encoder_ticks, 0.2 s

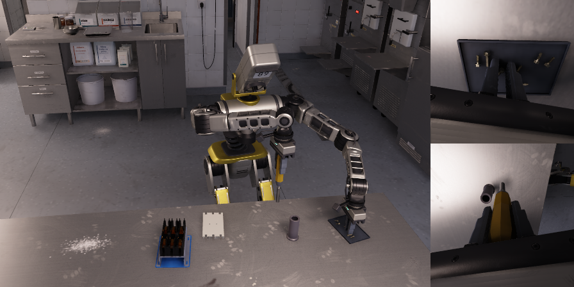R joints 112 13 -90 74 -71 101 152, 470 -30 1051, 0 0 -100, -100 -2 0, 30. L joints 74 30 -81 57 -102 83 -71, 573 246 775, 0 0 -100, -99 13 0, 12. Torso joints 338. Base. Camera 1615 -610 1864, -84 24 -49, 28 96 0
3319,2200,1025,2894,1240,3193,3772,30,2889,2391,1129,2693,886,2998,1235,12,338,0,0,2048

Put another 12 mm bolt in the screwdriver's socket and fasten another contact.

3319,2199,1026,2893,1241,3194,3773,0,2891,2394,1127,2682,890,2995,1159,23,339,0,0,2048
